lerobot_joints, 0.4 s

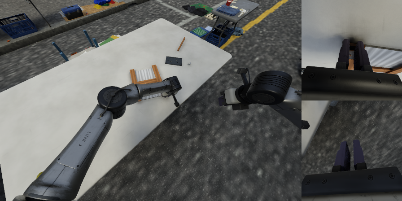R joints 63 69 -51 129 78 -98 54, 434 -331 245, 26 0 -97, 0 -100 0, 11. L joints 79 -9 -106 54 74 -70 -96, 599 -112 34, 24 6 -97, -24 97 0, 13. Torso joints 277. Base. Head 0 62. Camera 225 0 647, 47 0 -88, 0 -100 0
{"right_j1.pos": 62.7, "right_j2.pos": 68.7, "right_j3.pos": -50.9, "right_j4.pos": 128.5, "right_j5.pos": 78.1, "right_j6.pos": -97.6, "right_j7.pos": 54.0, "right_grip.pos": 12, "left_j1.pos": 79.4, "left_j2.pos": -9.1, "left_j3.pos": -105.8, "left_j4.pos": 54.5, "left_j5.pos": 74.5, "left_j6.pos": -70.5, "left_j7.pos": -96.5, "left_grip.pos": 14, "t1.pos": 276.8, "forward.pos": 0.0, "left.pos": 0.0, "turn_left.pos": 0.0, "pan.pos": 0.0, "tilt.pos": 62.0}

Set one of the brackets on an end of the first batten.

{"right_j1.pos": 62.7, "right_j2.pos": 68.6, "right_j3.pos": -50.9, "right_j4.pos": 128.5, "right_j5.pos": 78.1, "right_j6.pos": -97.6, "right_j7.pos": 54.0, "right_grip.pos": 12, "left_j1.pos": 79.3, "left_j2.pos": -9.2, "left_j3.pos": -105.7, "left_j4.pos": 54.1, "left_j5.pos": 74.8, "left_j6.pos": -70.6, "left_j7.pos": -96.9, "left_grip.pos": 30, "t1.pos": 276.8, "forward.pos": 0.0, "left.pos": 0.0, "turn_left.pos": 0.0, "pan.pos": -0.2, "tilt.pos": 62.0}
